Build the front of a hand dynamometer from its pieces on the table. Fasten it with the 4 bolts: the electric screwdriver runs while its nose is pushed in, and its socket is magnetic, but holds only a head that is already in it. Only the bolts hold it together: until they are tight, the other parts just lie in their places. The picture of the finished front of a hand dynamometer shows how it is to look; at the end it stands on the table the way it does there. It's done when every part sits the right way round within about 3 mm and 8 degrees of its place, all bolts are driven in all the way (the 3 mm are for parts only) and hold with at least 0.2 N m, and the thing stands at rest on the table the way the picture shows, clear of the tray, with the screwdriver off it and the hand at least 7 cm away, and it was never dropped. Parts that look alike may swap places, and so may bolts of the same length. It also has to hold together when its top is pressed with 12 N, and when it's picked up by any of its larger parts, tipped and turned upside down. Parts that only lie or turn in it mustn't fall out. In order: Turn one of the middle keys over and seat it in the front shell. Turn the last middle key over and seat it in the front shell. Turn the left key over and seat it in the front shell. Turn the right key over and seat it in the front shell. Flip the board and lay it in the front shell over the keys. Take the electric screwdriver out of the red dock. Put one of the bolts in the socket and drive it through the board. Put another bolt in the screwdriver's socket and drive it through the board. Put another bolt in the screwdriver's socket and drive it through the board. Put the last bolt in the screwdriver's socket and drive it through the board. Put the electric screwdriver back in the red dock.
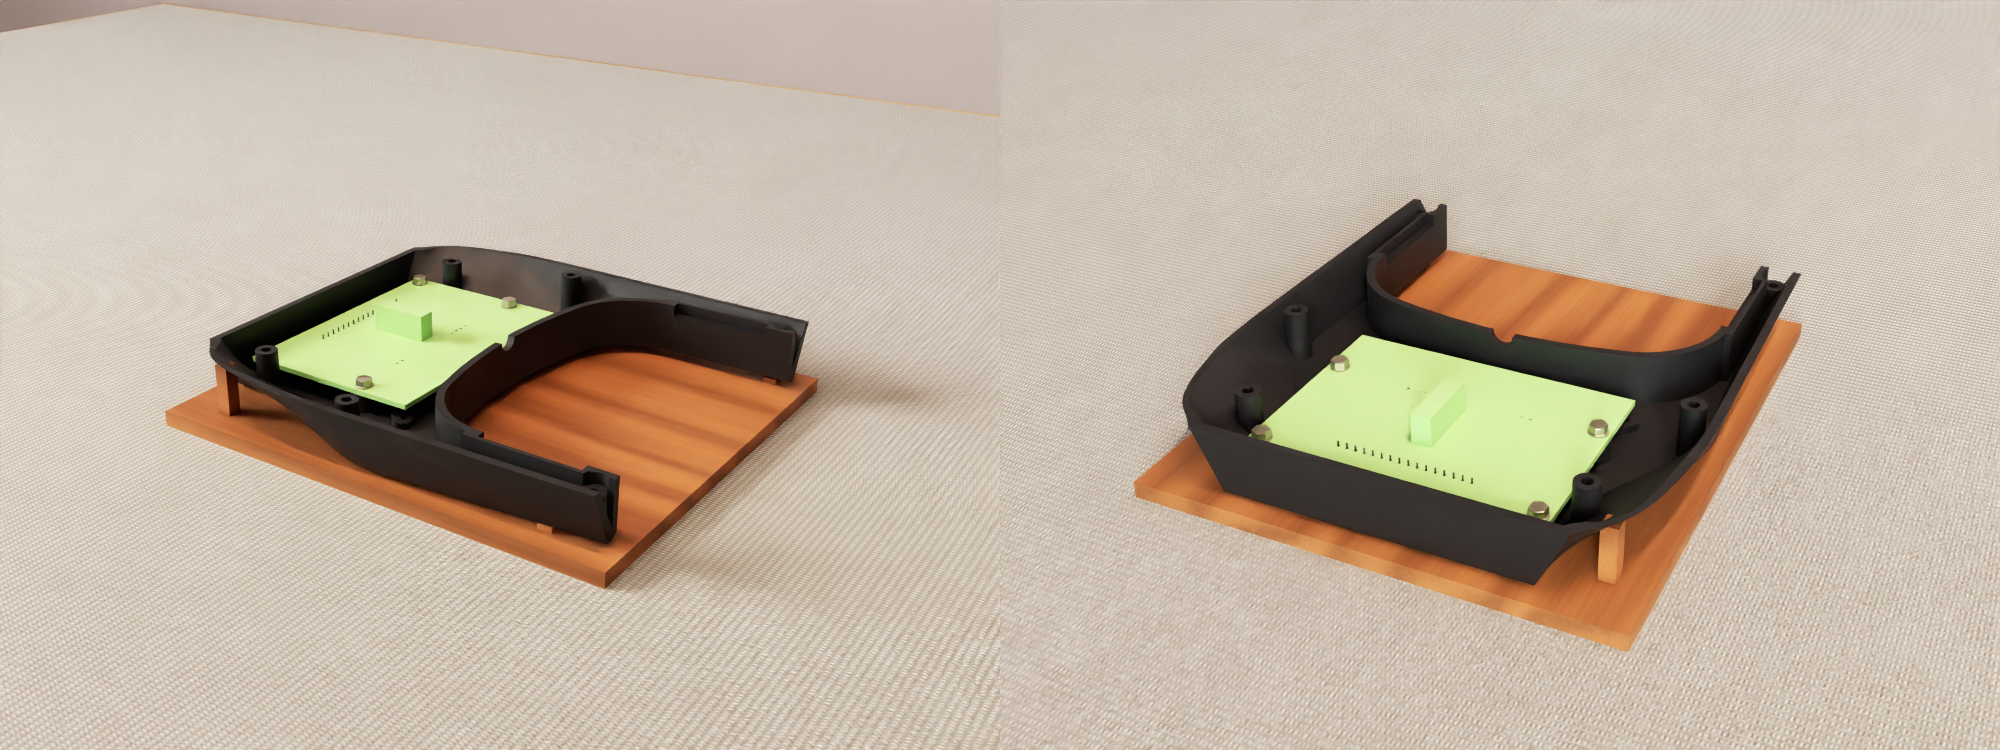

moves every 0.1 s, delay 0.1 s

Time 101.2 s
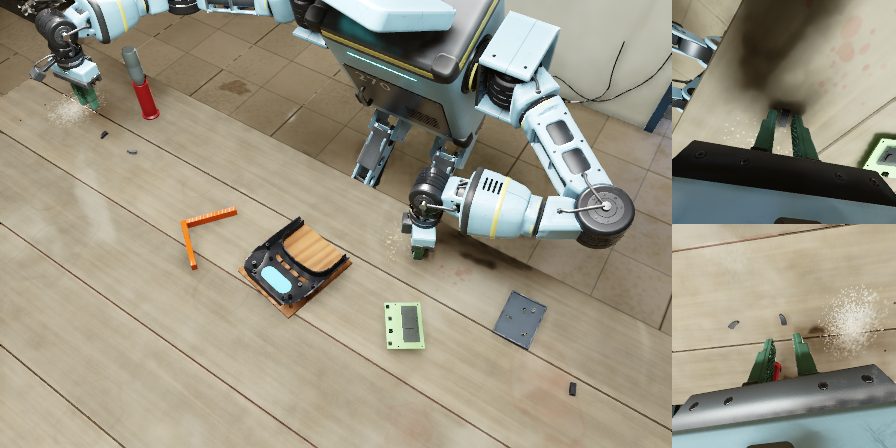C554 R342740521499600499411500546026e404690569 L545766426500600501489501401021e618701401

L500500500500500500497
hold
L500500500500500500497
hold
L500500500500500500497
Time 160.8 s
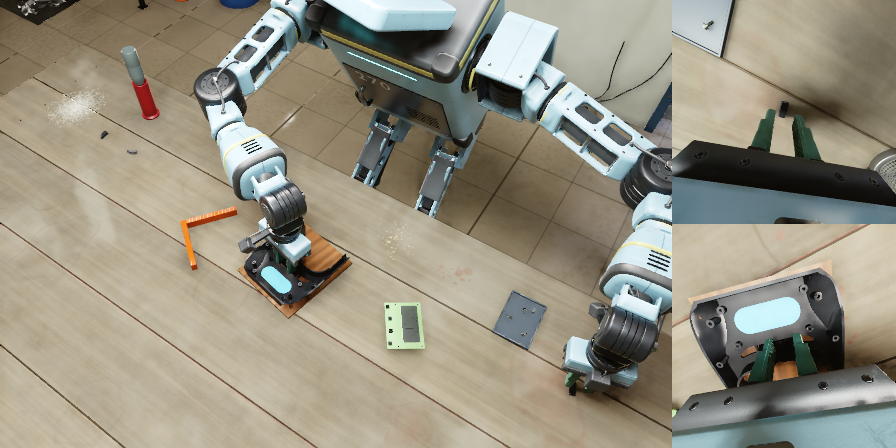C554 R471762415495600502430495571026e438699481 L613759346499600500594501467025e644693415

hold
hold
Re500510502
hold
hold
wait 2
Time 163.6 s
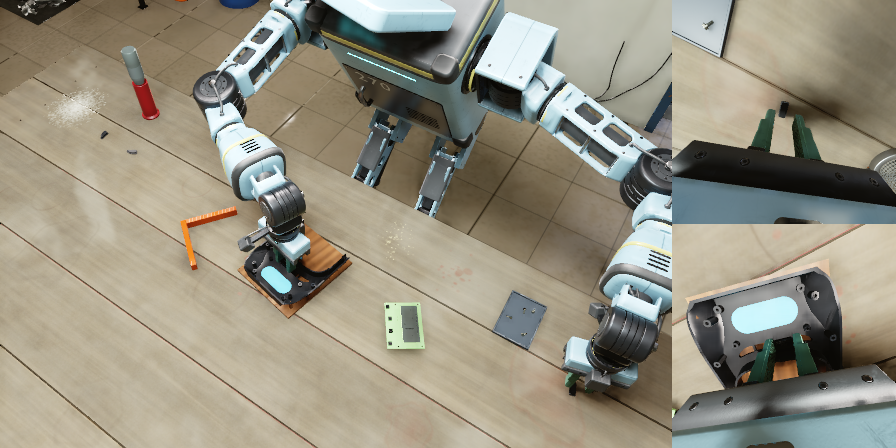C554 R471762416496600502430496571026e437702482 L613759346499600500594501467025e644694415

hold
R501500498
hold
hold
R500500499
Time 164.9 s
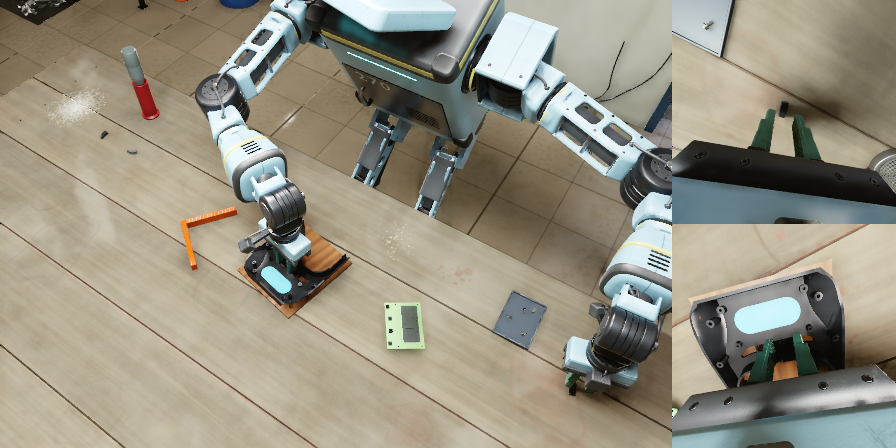C554 R471762415496600502430496571026e438704482 L613759346499600500594501467025e644693415

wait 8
R500500500500500500514
R500500500500500500505
hold
hold
hold
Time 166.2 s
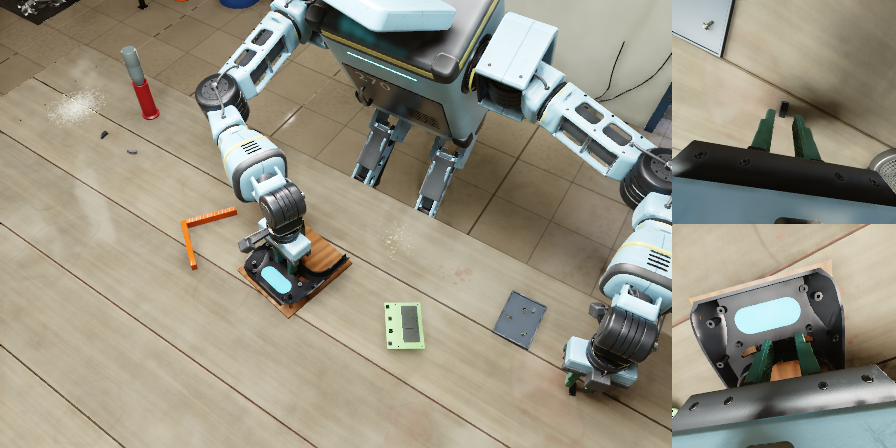C554 R471762415496600502430496571031e438704482 L613759346499600500594501467025e644693415

R499500500
R499499501
hold
R500498500
R500498500
R501498500
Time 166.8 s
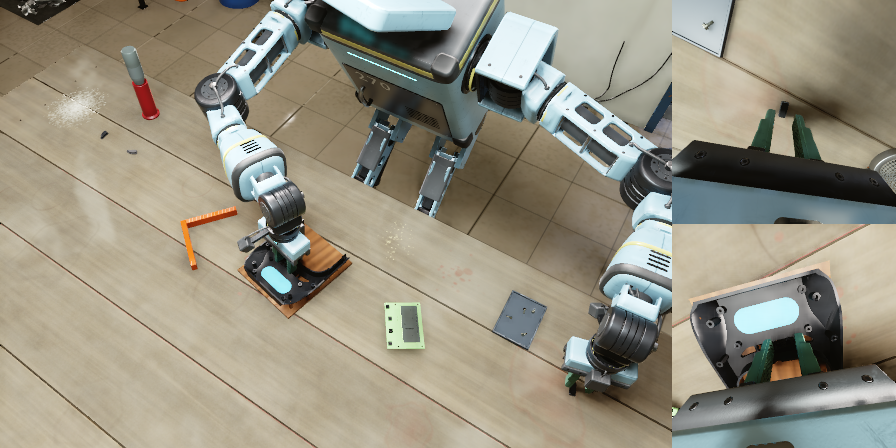C554 R471762415496600502430496571031e437704482 L613759346499600500594501467025e644693415

hold
R500499500
hold
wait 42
R500499500499500499503
R500498500499500497500
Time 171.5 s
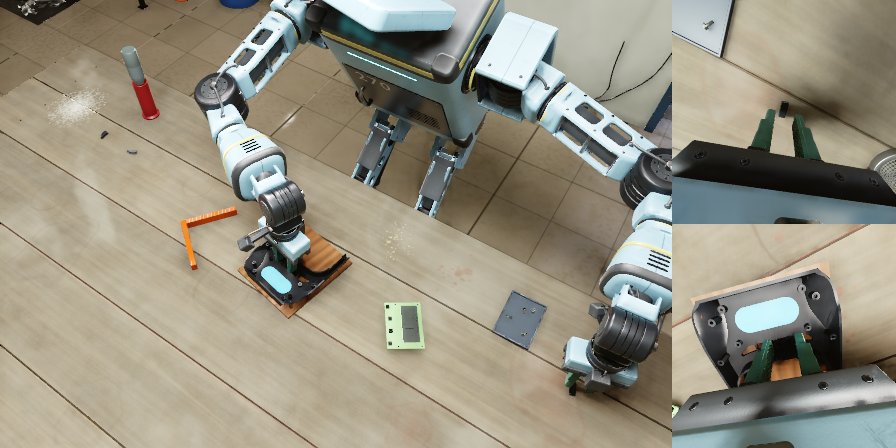C554 R471761415496600502430496571031e437703482 L613759346499600500594501467025e644693415

R500498500499500496504
R500499500499500497500
R500500501499500498500
R500502501
R500503500
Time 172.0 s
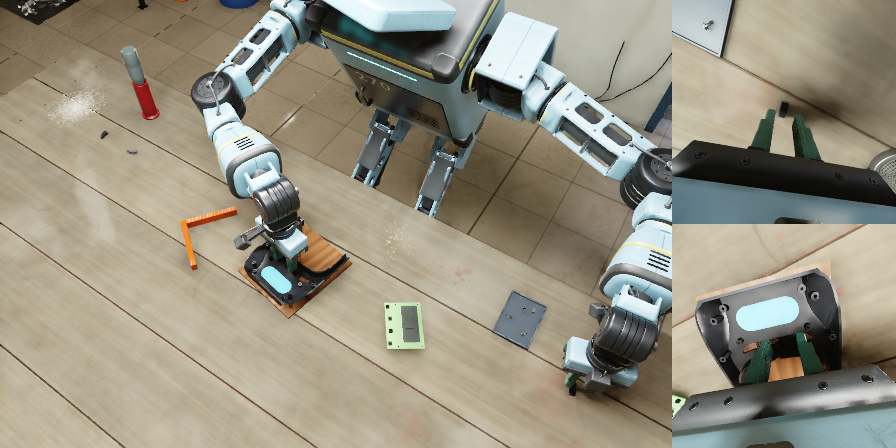C554 R471761415501600500430501571035e435704484 L613759346499600500594501467025e644693415

R500503499
R500502500
hold
hold
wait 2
R500500500500500500497
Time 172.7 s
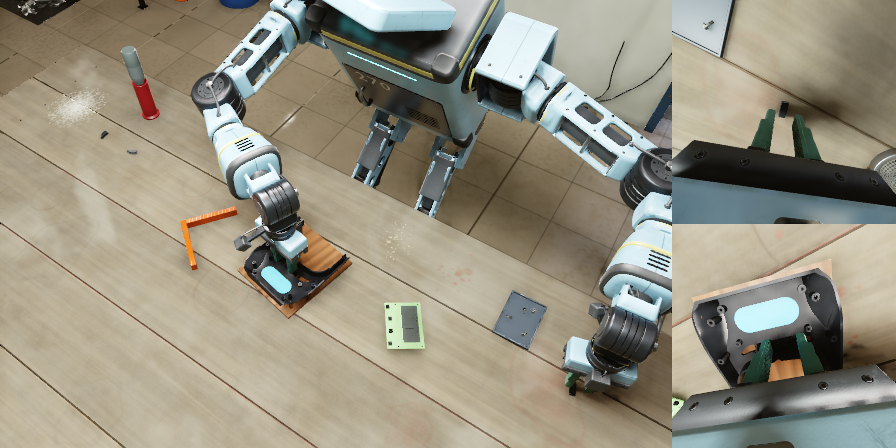C554 R471762415501600500430501571035e435705484 L613759346499600500594501467025e644693415

R500500500500500500496
hold
R500500500500500500497
hold
R500500500500500500497
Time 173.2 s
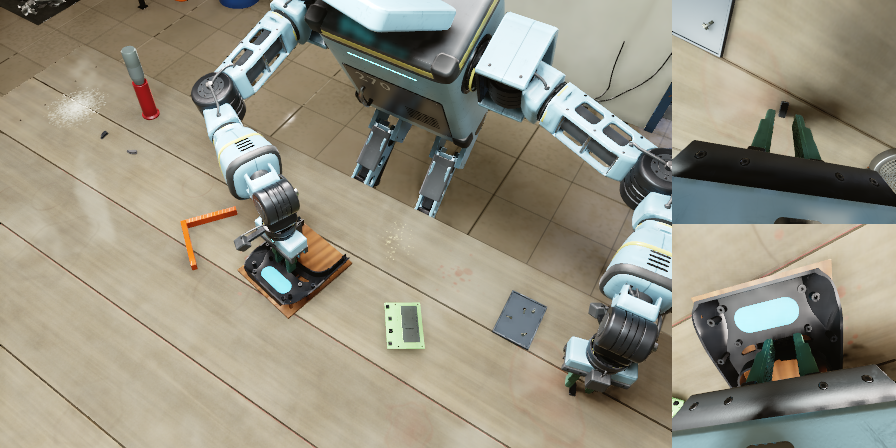C554 R471762415501600500430501571028e435705484 L613759346499600500594501467025e644693415

hold
R500500500500500500497
hold
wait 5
R500500500500500500508
hold
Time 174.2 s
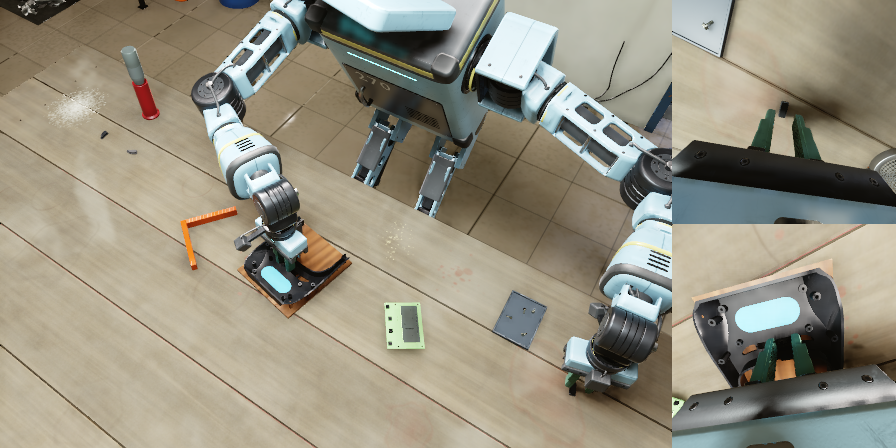C554 R471762415501600500430501571022e435705484 L613759346499600500594501467025e644693415

hold
hold
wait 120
L500500500500499500503
L500502501
L500505501500500500497
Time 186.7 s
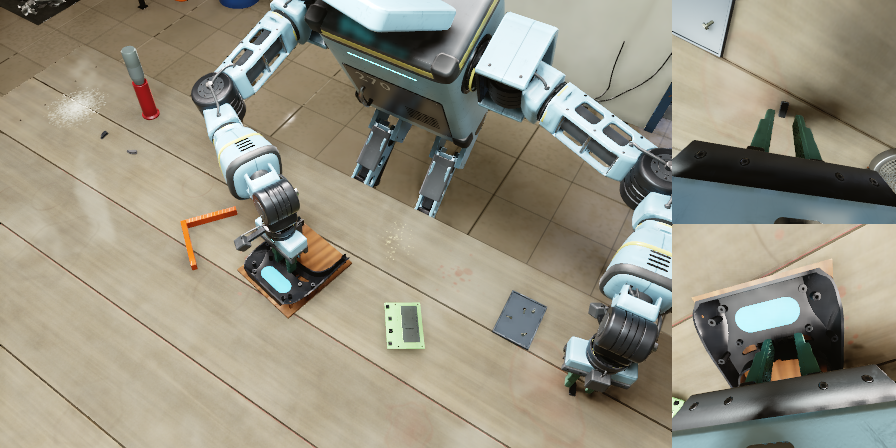C554 R471762415501600500430501571030e435705484 L613759346499600500595501468028e644693415

L500509501
L500511501500500500497
L500510501
L500509501
L500506500
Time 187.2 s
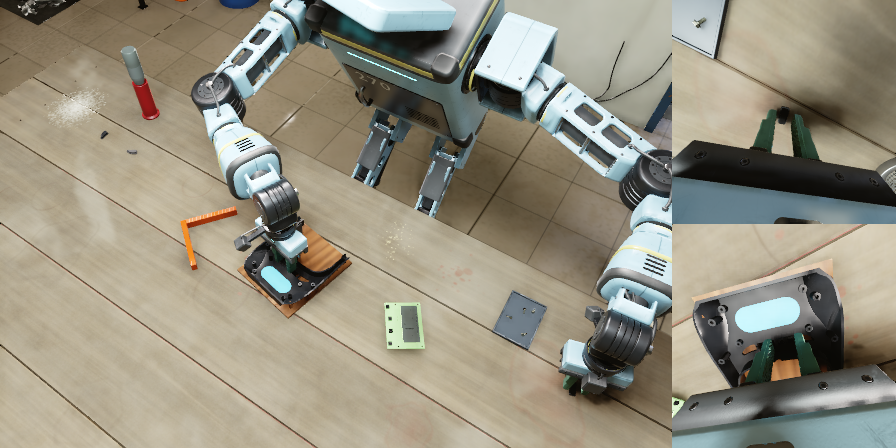C554 R471762415501600500430501571030e435705484 L613764346499600500595501468022e644694415

L500504500
hold
L500501500500500500503
L500500500
L500500500500500500497
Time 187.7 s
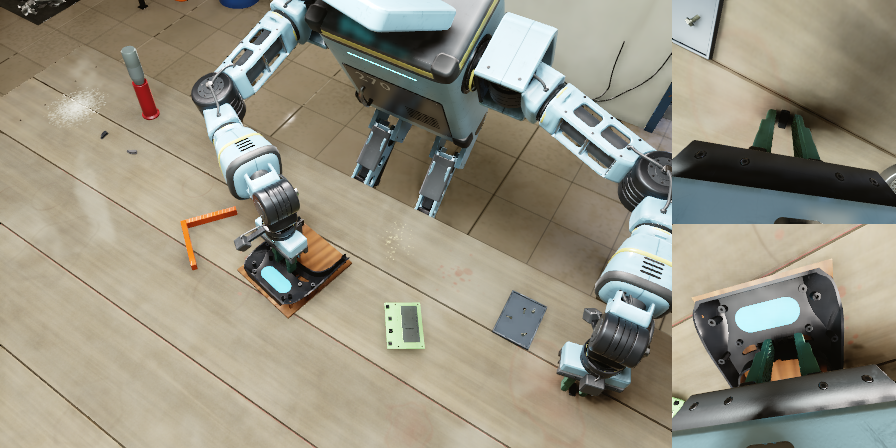C554 R471762415501600500430501571030e435705484 L613766346499600500595501468025e644695415

hold
hold
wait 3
L500500500500500500503
L500500500500500500497
hold
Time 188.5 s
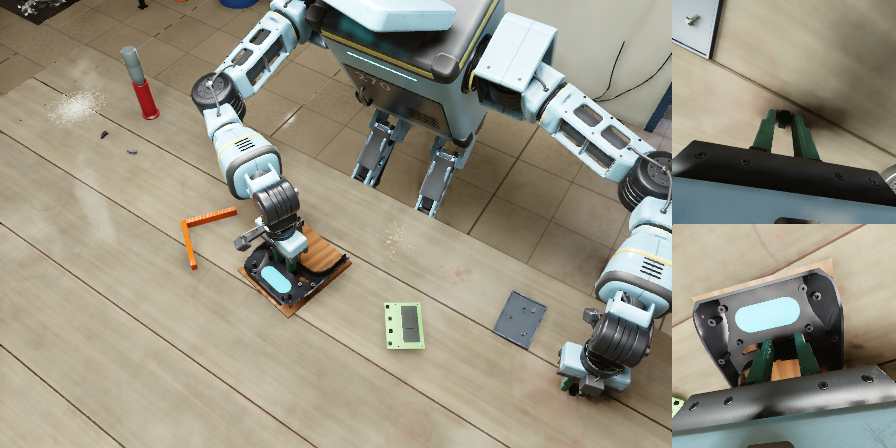C554 R471762415501600500430501571030e435705484 L613766346499600500595501468025e644695415

hold
L500500500500500500497
hold
L500500500500500500497
hold
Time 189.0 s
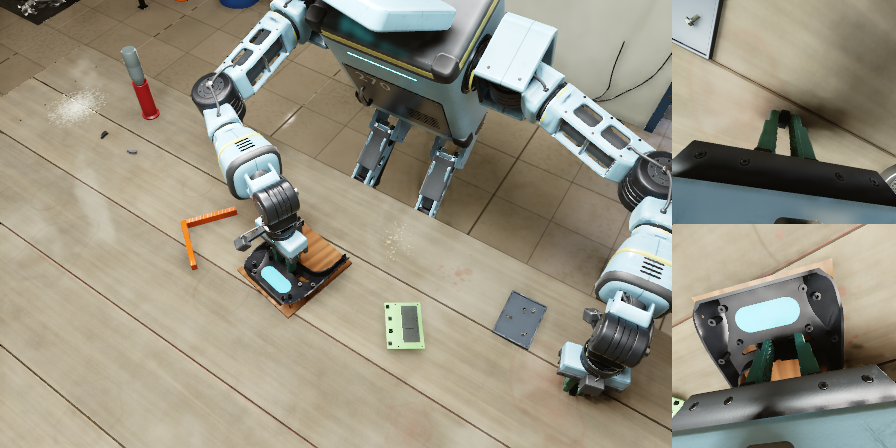C554 R471762415501600500430501571030e435705484 L613766346499600500595501468013e644695415

L500500500500500500497
hold
L500500500500500500497
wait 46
L500499500
R500498500 L500497500
R500494500 L500493500
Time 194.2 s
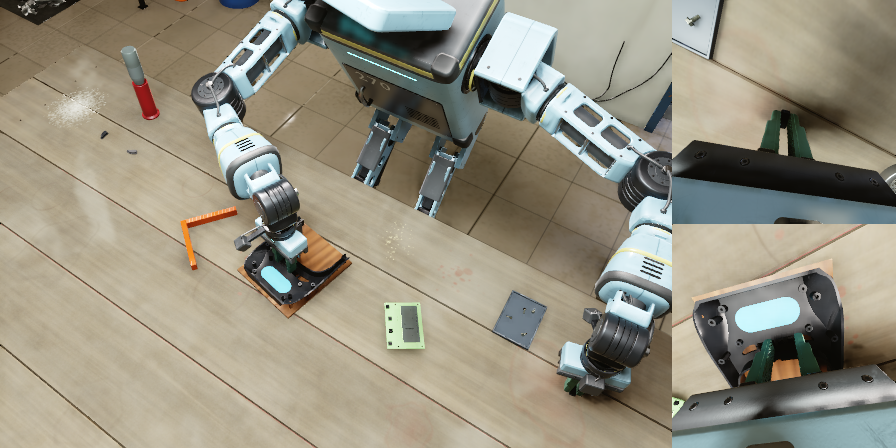C554 R471762415501600500430501571030e435705484 L613766346499600500595501468011e644695415

R500489500 L498489502
R500486500 L494485504501499502500
R500483501499499498500 L488481507503497504500
R500482502497499496500 L480480511504494505500
R500482503495499493500 L471481517506492507500
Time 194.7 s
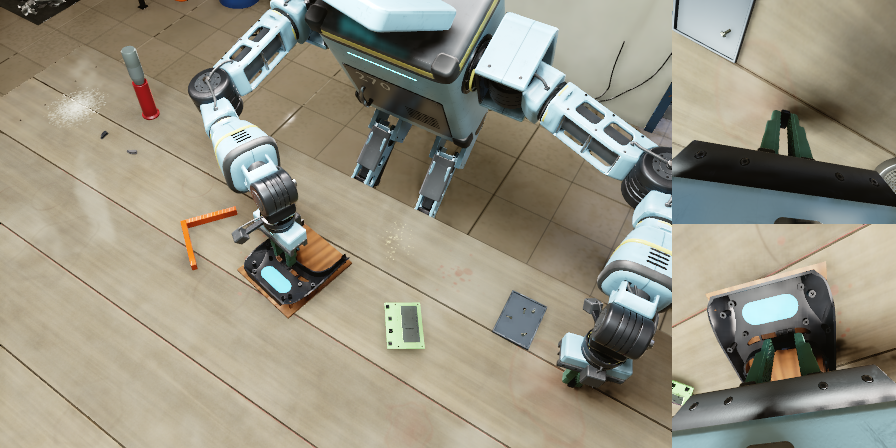C554 R471754415503600499429503571030e434702484 L609758349495600502596505471011e645693416

R500482503494499491500 L465481520507491509500
R500482504493498489500 L462481522508490510500
R500482505491498488505 L460481524510489510500
R499482505491498487500 L458481525510489510500
R499483505491498487500 L458482524510489510500
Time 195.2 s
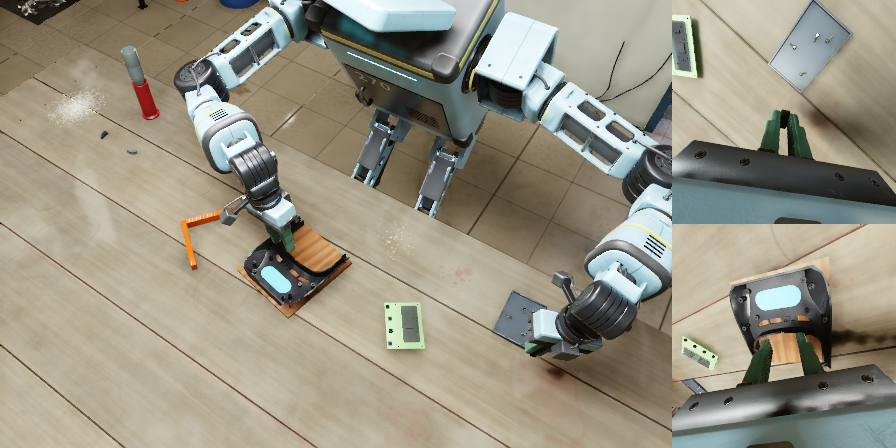C554 R471745418522596485430526566035e425702493 L589747360477596514597524492011e645692416

R500483505490498487500 L459483524511489510500e497498497
R500482505490498487500 L459484523512490509500
R500481505491498487500 L458484523512490509500
R499481504491498487503 L458484524512490509500
R499481505490498487500 L458483524513490509500
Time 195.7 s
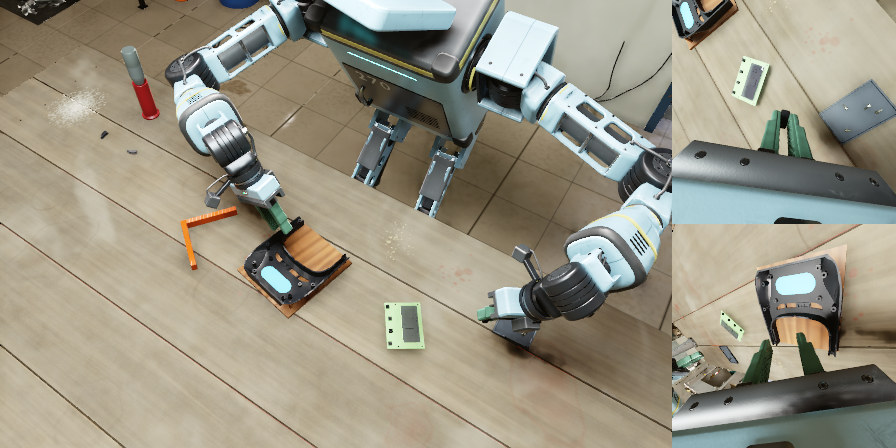C554 R471735420545584470438553557035e417707505 L566738373457586527590539518011e643692414

R498481506490498488500 L458483524513491508500
R498481506490498488500 L459482524513492508500
R498480506490499487500 L460482524514492508500e492502494
R499480506490499487500 L460483524514492507500
R499480506490499488500 L459483524514492507500
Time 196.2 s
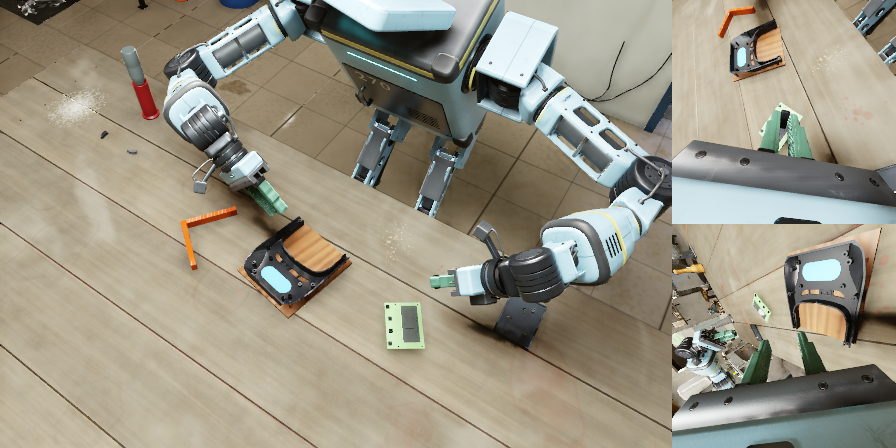C554 R470724424564564458451576543038e413712516 L544728386440570538579544542011e639695411

R498480506489499488500 L459483525515492507500
R499480507489498487500 L459483524515493507500
R499480507490498487500 L460483523515494507500
R499480506490499488500 L461482523515494507500e484507492
R498480506489499488500 L461482522516494506500
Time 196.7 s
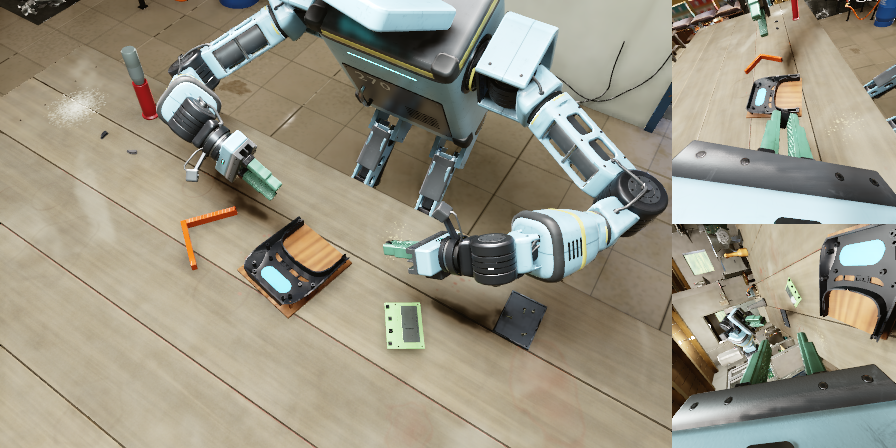C554 R469713427577539449470592525038e413719525 L521719399427550547567538564011e632699407

R497479506489499488500 L461481522516495506500
R497479507490500488500 L461481522516496506500
R498480506490500488500 L461481522516496506500
R500483504491499490500 L461481523516496506500e475510492
R504486500493499492500 L461482523516497506500
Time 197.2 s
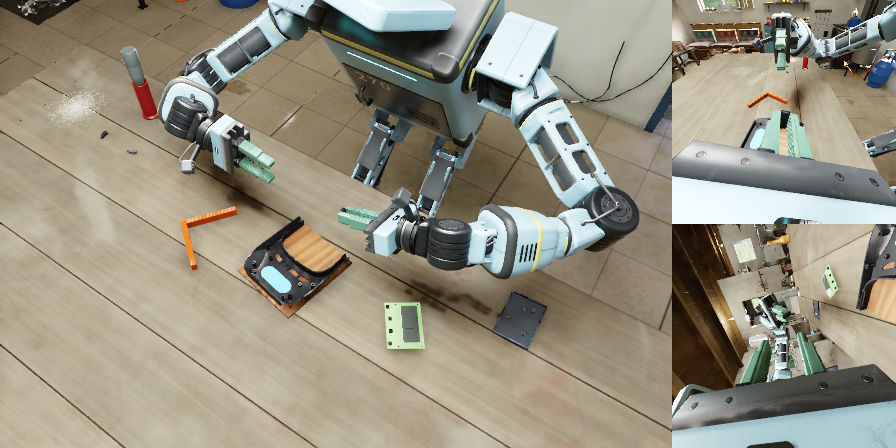C554 R468702431583511445491599506038e415727531 L500708411419527552557522579011e620705403

R508490497495500494500 L462482522516498506500
R511494495497500496500 L464483521516498505500
R512498493498500498500 L469485518514498504500
R511499493 L476489514511499504500
R507500494 L484492509507500503500
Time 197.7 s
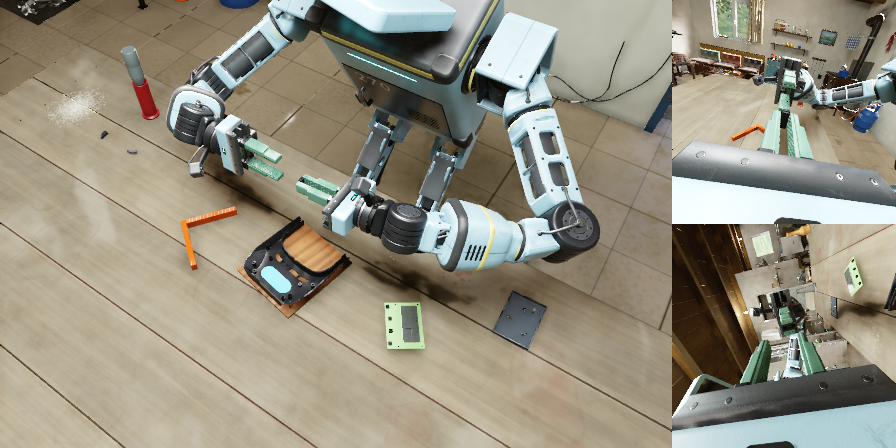C554 R473698428584500445499600499038e419732528 L481699422415504553553504584011e604711400

R505501496 L490495506504500502500
hold
L499500501
hold
hold
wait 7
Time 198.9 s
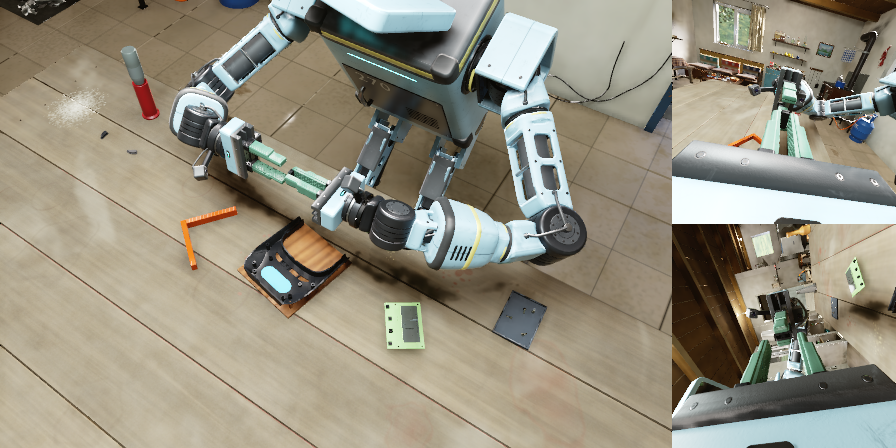C554 R474699427584500445499600499038e419732526 L477698424415499553553501585011e599714400

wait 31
R500500500500500500503
R501500499
R503500497500500500497
R505499496500499500500
R506499495
R505500495500499500496
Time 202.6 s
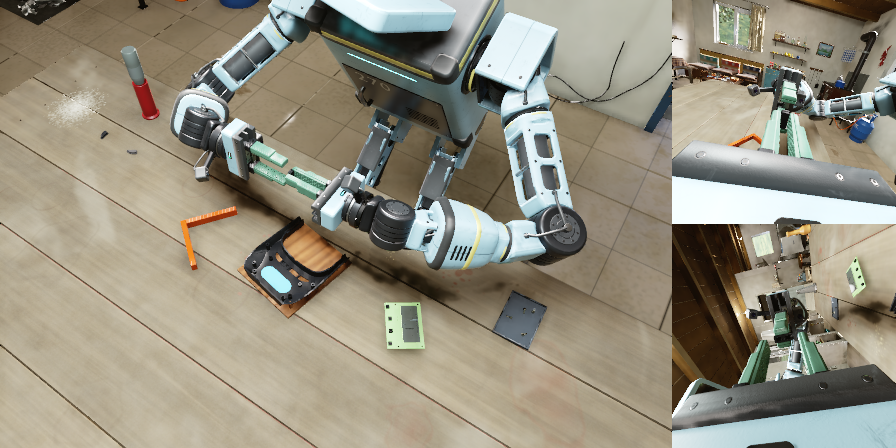C554 R475698426584500446499600499041e420732525 L477698424415500553553501585011e599714400

R504500496501500500509
R503500498
R502500499500500500497
R501500500500500500496
hold
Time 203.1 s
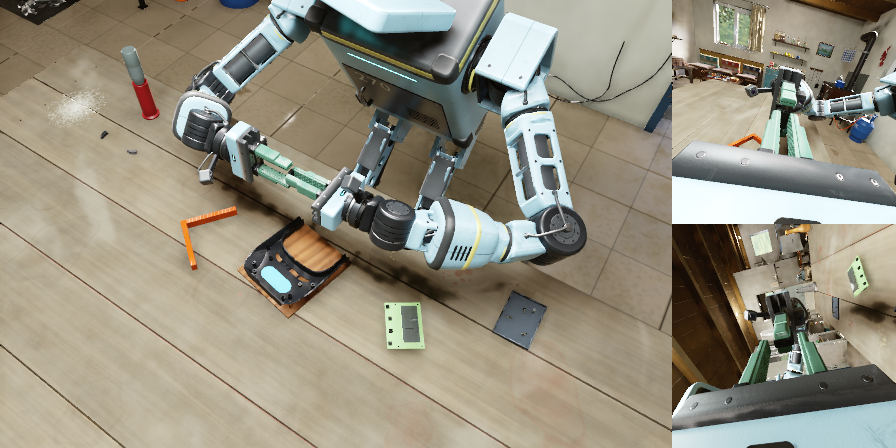C554 R478698424584500446499600499037e420732523 L477698424415499553553501585011e599714400

R500500500500500500497
hold
hold
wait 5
R500500500500500500495
hold
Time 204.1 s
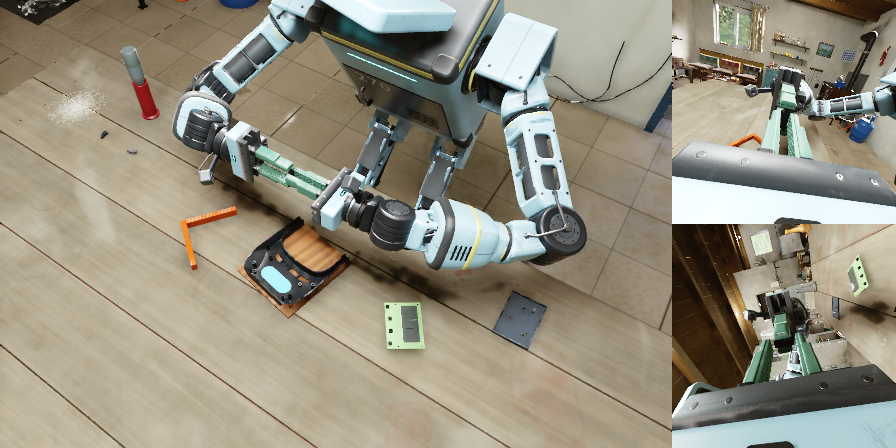C554 R478698424584500446499600500033e420732523 L477698424415499553553501585011e599714400

R500500500500500500495
hold
hold
hold
R500500500500500500495
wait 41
L500500500500500500507
hold
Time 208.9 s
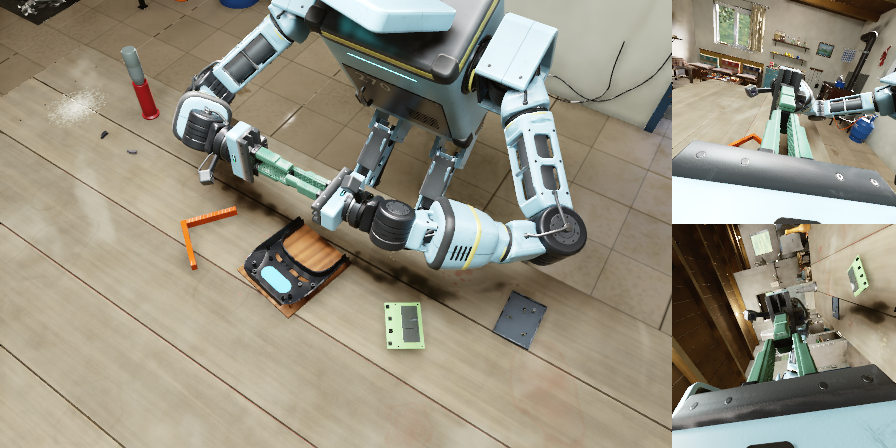C554 R478698424584500446499600500026e420732523 L477698424415499553553501585011e599714400

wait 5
L501500500
R499500501 L503500499
R497500502 L507500496
R495501503500500501500 L510500493
R494504502502500503500 L516500490
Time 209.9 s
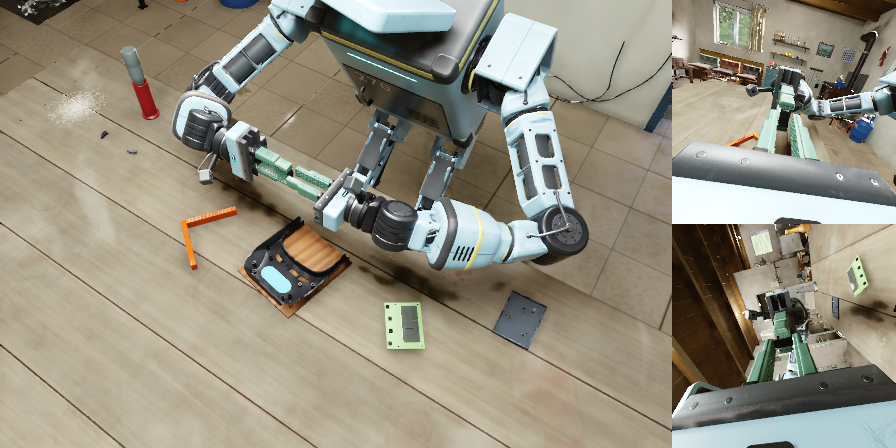C554 R477698425584500446499600500026e420732523 L479698424415500553553501585018e601714400

R494507502504500504500 L522500486e519504506
R496512500506500507500 L528500483
R497516498509500510500 L531500481e524507509
R499520495511501512500 L529501481
R500522493512501514500 L525501483e518505508
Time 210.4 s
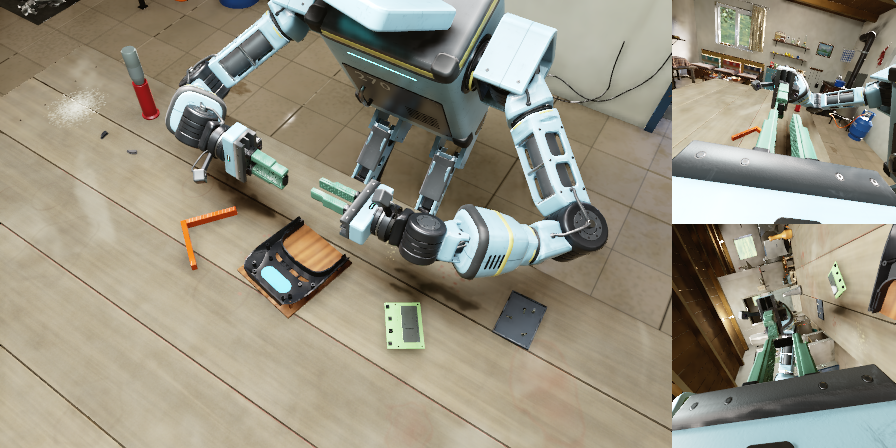C554 R474703425583514447488599509026e417727524 L492698416415499553553501585018e612716403

R501523492512501514500 L519500488e512505507
R501523492512501514500 L513500492
R502523493512501514500 L506500496
R502523493512501515500 Le500503501
R501523493512502515500
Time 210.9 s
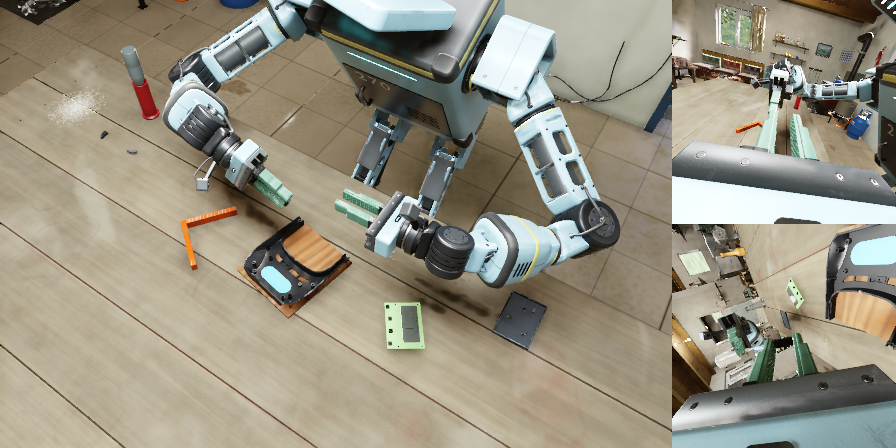C554 R475716421575546452464588530026e414716517 L501698410415499553553501585018e618717406

R500523493512502514500
R501523493512502514500
R501523493512502515500
R501522494512502515500
R500522495512502515500
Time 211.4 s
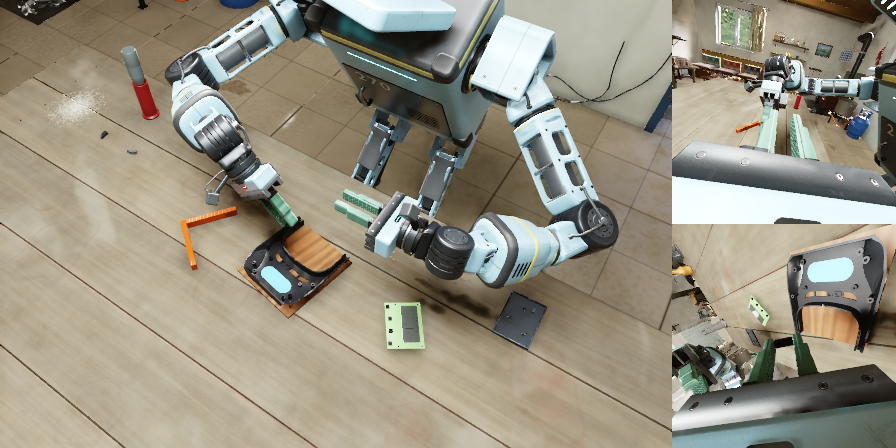C554 R476729417556574464444566550026e417708506 L501698410415499553553501585018e617718406

R500521495511502515500
R500521494511502515500
R500521494511502515500
R500521494511503515500
R501521494511503515500
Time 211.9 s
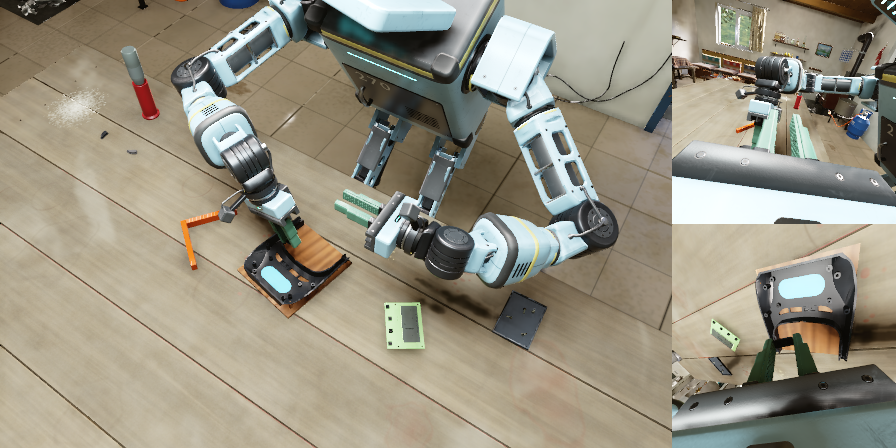C554 R476740414532593481432536564026e425701493 L501698410415499553553501585018e617718406

R501520494510502514500
R500519495508502513500
R499520497507502511500
R499518498505501508500
R500515498503501505500
